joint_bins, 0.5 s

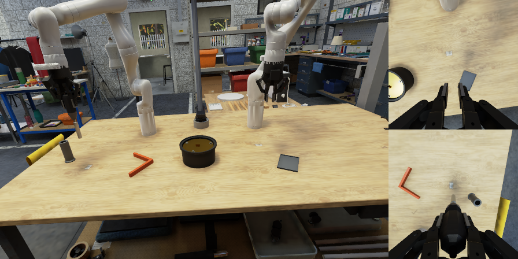R joints -22 12 18 93 -4 74 40, 382 -560 306, 1 0 -100, 0 -100 0, 34. L joints -55 27 -87 107 26 77 151, 366 294 270, -7 1 -100, 17 98 0, 20. Camera 1205 -25 501, -92 -2 -40, 1 100 -7

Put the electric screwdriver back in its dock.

88 147 140 110 118 130 181 70 102 133 100 138 139 123 134 59
